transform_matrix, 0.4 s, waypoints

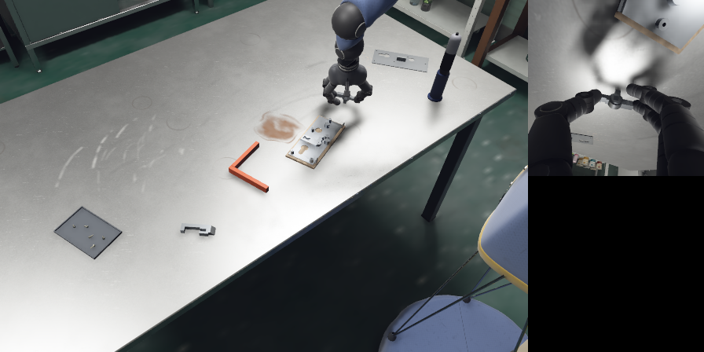R 744 -150 35, 14 -31 -94, 82 57 -7, 46, tips 0 -36 176, 15 26 176, -15 39 178. Base. Camera 95 848 997, 47 -45 -76, -70 -72 0
matrix: -0.553 0.821 0.140 0.744 0.762 0.567 -0.314 -0.150 -0.338 -0.067 -0.939 0.035; gripper: 0.046; thumb: 0.000 -0.036 0.176; index: 0.015 0.026 0.176; middle: -0.015 0.039 0.178
base: 0.000 0.000 0.000

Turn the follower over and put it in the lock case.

matrix: -0.478 0.861 0.172 0.743 0.856 0.501 -0.130 -0.154 -0.199 0.085 -0.976 0.060; gripper: 0.030; thumb: 0.000 -0.027 0.174; middle: -0.015 0.024 0.175
base: 0.000 0.000 -0.001
